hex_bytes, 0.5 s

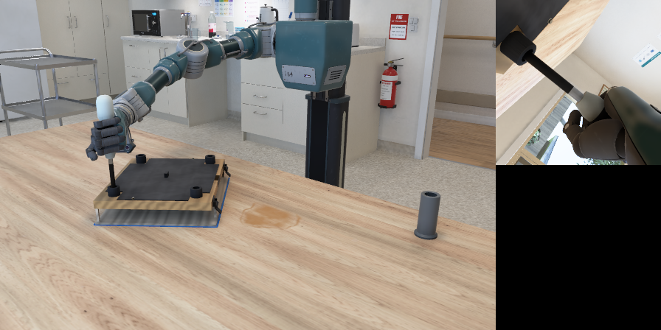R -357 288 958, -68 10 -72, 73 14 -67, 0, tips 35 64 102, 20 38 67, 6 37 67, -9 33 63, -22 32 59. Base. Camera 472, 0 32 95, 100 1 0

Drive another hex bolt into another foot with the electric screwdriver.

8087DE813800800800FFF80080080080080080080080080080F8007FA800800800800800800
